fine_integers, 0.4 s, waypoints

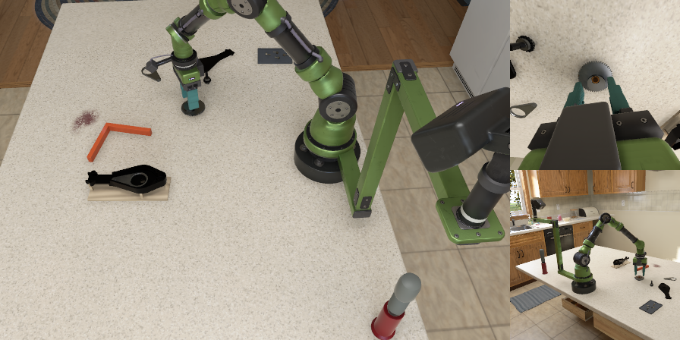R 359 -221 42, 0 0 -100, -35 94 0, 46. Camera 249 765 891, -5 -64 -77, -100 8 0
35866,-22145,4212,5611,-30905,8,4592

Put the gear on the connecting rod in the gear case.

35853,-22067,2336,5609,-30919,17,4591
